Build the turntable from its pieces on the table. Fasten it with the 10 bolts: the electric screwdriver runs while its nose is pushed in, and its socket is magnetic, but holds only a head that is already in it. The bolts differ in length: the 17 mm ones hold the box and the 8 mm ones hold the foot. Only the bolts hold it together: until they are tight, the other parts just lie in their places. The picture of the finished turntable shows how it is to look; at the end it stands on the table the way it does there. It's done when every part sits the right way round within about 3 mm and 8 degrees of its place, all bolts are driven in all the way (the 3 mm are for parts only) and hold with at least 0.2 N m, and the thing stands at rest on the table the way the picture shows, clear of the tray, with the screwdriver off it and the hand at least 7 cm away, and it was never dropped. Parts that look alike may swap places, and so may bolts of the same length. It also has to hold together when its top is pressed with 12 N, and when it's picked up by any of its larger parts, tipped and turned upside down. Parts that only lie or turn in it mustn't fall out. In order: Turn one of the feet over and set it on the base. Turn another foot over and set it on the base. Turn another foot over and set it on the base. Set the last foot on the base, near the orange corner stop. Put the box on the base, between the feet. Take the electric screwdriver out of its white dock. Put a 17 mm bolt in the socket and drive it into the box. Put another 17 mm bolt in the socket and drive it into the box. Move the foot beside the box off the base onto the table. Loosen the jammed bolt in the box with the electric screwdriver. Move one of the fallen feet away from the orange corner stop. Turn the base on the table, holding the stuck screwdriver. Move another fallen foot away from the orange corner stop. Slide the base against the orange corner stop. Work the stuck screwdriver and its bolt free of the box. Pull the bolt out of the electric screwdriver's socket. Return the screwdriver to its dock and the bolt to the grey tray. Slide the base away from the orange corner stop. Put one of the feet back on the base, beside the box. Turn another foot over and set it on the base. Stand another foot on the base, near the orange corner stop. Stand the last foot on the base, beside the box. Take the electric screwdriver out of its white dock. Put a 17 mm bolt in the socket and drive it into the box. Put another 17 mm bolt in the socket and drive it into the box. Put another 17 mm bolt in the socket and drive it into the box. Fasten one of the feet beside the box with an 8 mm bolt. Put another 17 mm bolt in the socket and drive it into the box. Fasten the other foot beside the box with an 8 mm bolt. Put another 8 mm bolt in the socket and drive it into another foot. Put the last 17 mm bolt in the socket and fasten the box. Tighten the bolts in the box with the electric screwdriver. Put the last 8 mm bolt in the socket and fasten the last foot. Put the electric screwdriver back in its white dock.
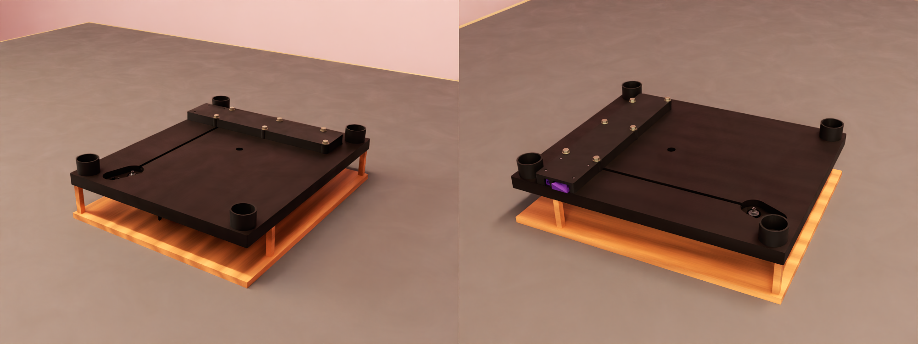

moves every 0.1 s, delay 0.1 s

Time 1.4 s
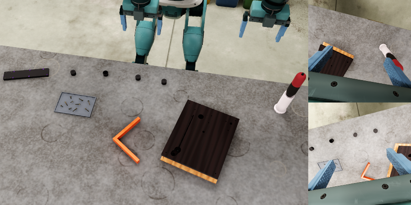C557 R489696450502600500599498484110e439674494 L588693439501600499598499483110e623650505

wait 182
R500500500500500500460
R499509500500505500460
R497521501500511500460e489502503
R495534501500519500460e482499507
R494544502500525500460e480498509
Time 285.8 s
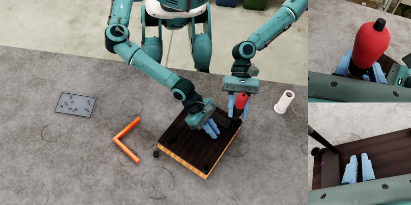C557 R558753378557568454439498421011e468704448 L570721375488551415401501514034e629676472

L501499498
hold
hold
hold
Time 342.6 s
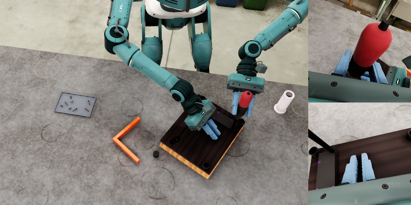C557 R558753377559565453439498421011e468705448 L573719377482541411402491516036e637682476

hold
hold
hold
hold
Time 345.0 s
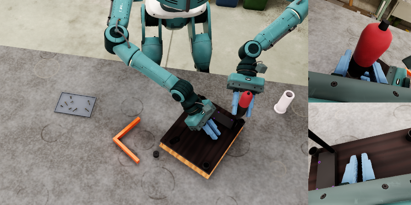C557 R558753377559565453439498421011e468705448 L573719377482541411402490516036e637682476

hold
hold
hold
hold
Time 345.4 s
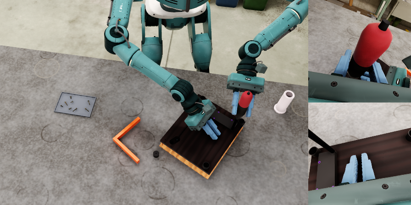C557 R558753377559565453439498421011e468705448 L573719377482541411402490516036e637682476

hold
hold
hold
hold
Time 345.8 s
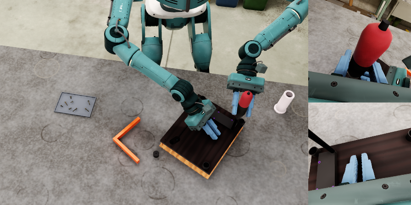C557 R558753377559565452439498421011e468705448 L573719377482541411402490516036e637682476

hold
hold
hold
hold
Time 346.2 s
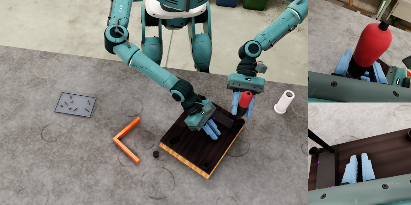C557 R558753377559565453439498421011e468705448 L573719377482541411402490516036e637682476

hold
hold
hold
hold
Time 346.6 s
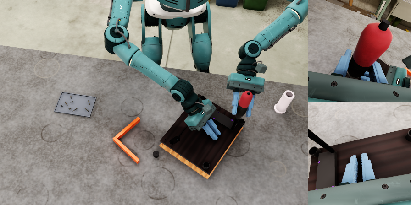C557 R558753377559565453439498421011e468705448 L573719377482541411402490516036e637682476

hold
hold
hold
hold
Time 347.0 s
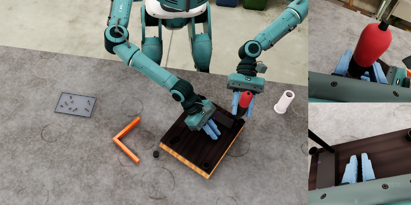C557 R558753377559565452439498421011e468705448 L573719377482541411402490516036e637682476

hold
hold
hold
hold
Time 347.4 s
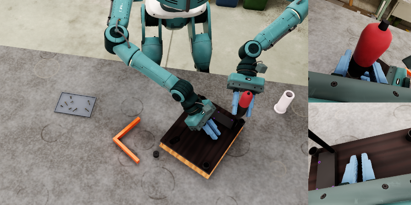C557 R558753377559565453439498421011e468705448 L573719377482541411402490516036e637682476

hold
L509503502501499502500
L508503502502499501500
L507503501502499500500
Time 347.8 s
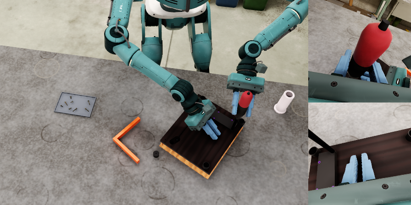C557 R558753377559565452439498421011e468705448 L573719377482541411402491516036e637682476

L506503501502498499500
L505503500503498498500
L504503499503499498500
R497527504 L504503499503499498500
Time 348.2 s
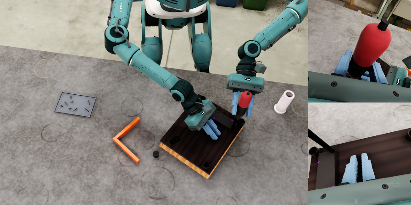C557 R558753377559565452439498421011e468705448 L573719376483543411401493515036e635681475

R497525504 L503503499503499498500
R497524504 L502503499503499498500
R497523504 L502503499502499498500
R497522503 L501503499502500498500
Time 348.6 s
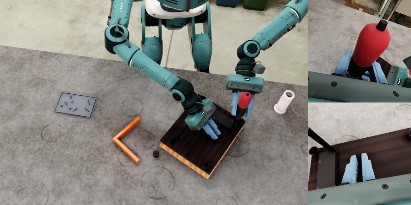C557 R558753378558566453439498421011e468705448 L573719376485545412401495514035e634679474

R497521502 L501503499502500498500
hold
hold
hold
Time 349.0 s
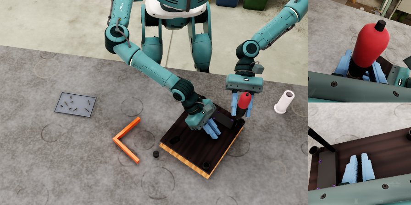C557 R558753378558567453439498421011e468705448 L573719376486546412401497514035e633679474

hold
R496520502
hold
hold
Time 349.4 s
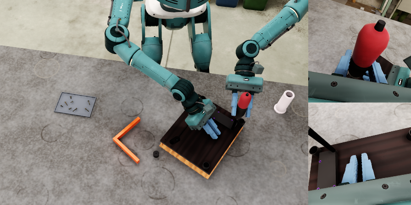C557 R558753378558567453439498421011e468705448 L573719376486546412401497514035e633679474

hold
hold
hold
hold
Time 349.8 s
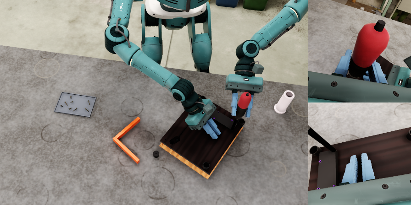C557 R558753378558567453439498421011e468705448 L573719376486546412401497514035e633679474

hold
hold
hold
hold
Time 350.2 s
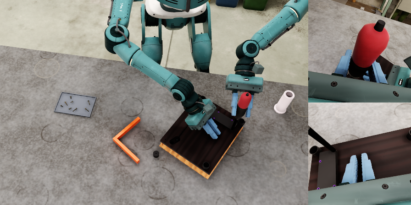C557 R558753378558567453439498421011e468705448 L573719376486546412401498514035e633678474

hold
hold
hold
hold
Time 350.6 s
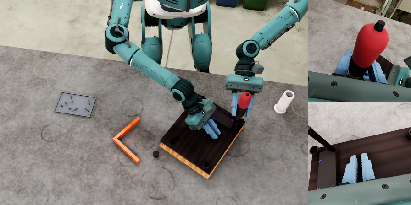C557 R558753378558567453439498421011e468705448 L573719376486546412401498514035e633678474

hold
hold
hold
hold
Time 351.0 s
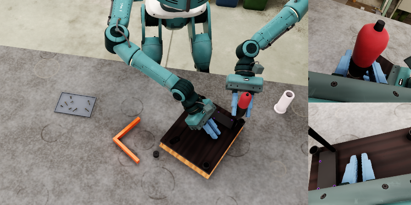C557 R558753378558567453439498421011e468705448 L573719376486546412401498514035e633678474

hold
L500502498502500501500
L500502498502500500500
hold
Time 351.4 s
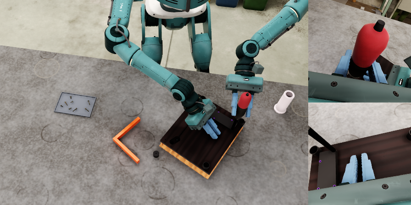C557 R558753378558567453439498421011e468705448 L573719376487547413401498514035e633678474

L500501499502500500500
hold
hold
hold
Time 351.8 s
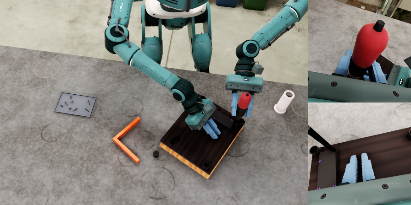C557 R558753378558567453439498421011e468705448 L573719376487547413401498514034e633678474

hold
hold
hold
hold
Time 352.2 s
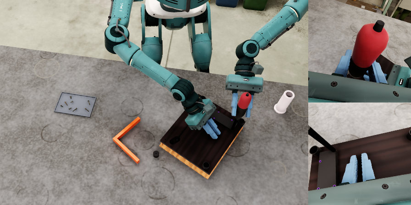C557 R558753378558567453439498421011e468705448 L573719376487548413401499514034e633678474

hold
hold
hold
L500501499501500501514
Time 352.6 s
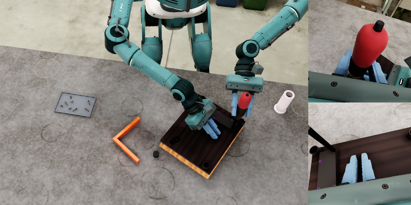C557 R558753378558567453439498421011e468705448 L573719376487548413401499514034e632678474

L500501499501500501506
hold
hold
hold
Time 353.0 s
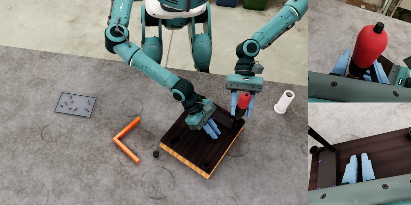C557 R558753378558567453439498421011e468705448 L573719376487548413401498514040e633677474

hold
hold
hold
hold
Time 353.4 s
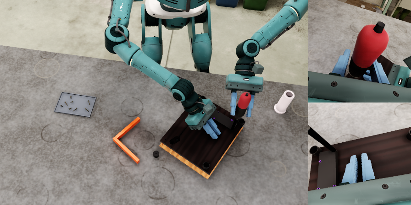C557 R558753378558567453439498421011e468705448 L573719376487548413401498514040e633677474

hold
hold
hold
hold
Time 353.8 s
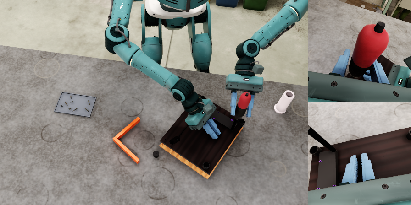C557 R558753378558567453439498421011e468705448 L573719376487548413401498514040e633677474

hold
hold
hold
hold
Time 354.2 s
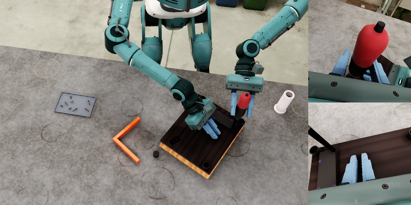C557 R558753378558567453439498421011e468705448 L573719376487548414401498514040e633677474

hold
hold
hold
hold
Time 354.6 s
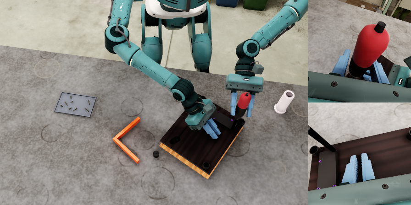C557 R558753378558567453439498421011e468705448 L573719376487548413401498514040e633677474

hold
hold
hold
hold
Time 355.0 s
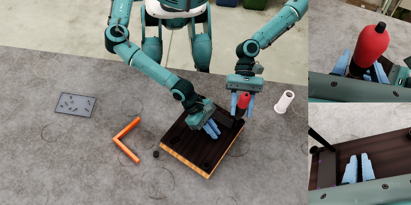C557 R558753378558567453439498421011e468705448 L573719376487548413401498514040e633677474

hold
hold
hold
hold
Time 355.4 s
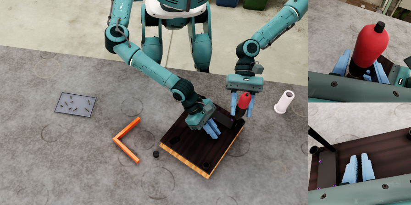C557 R558753378558567453439498421011e468705448 L573719376487548413401498514040e633677474

hold
hold
hold
hold
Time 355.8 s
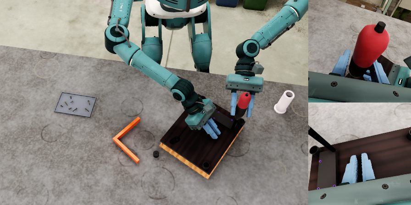C557 R558753378558567453439498421011e468705448 L573719376487548413401498514040e633677474

hold
hold
hold
hold
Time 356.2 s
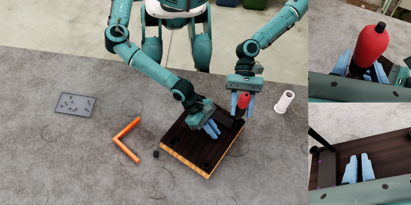C557 R558753378558567453439498421011e468705448 L573719376487548413401498514040e633677474

hold
hold
hold
hold
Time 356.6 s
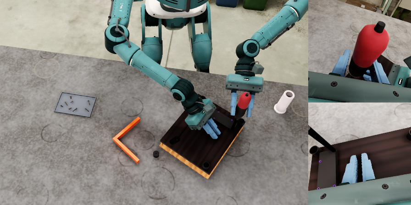C557 R558753378558567453439498421011e468705448 L573719376487548413401498514040e633677474

hold
hold
hold
hold
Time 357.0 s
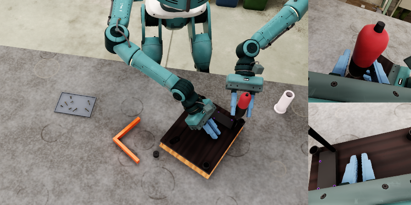C557 R558753378558567453439498421011e468705448 L573719376487548413401498514040e633677474

hold
hold
hold
hold
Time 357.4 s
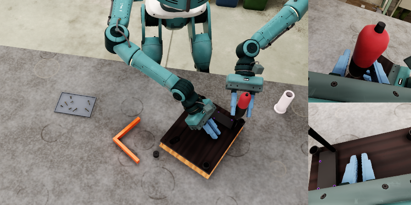C557 R558753378558567453439498421011e468705448 L573719376487548413401498514040e633677474

hold
hold
hold
hold
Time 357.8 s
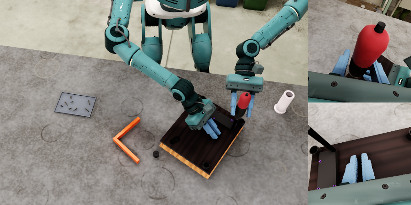C557 R558753378558567453439498421011e468705448 L573719376487548413401498514040e633677474

hold
hold
hold
hold
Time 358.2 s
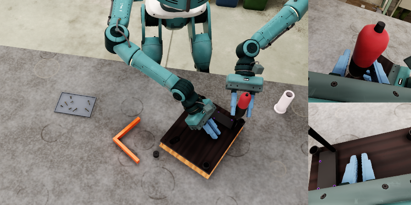C557 R558753378558567453439498421011e468705448 L573719376487548413401498514040e633677474

hold
hold
hold
hold
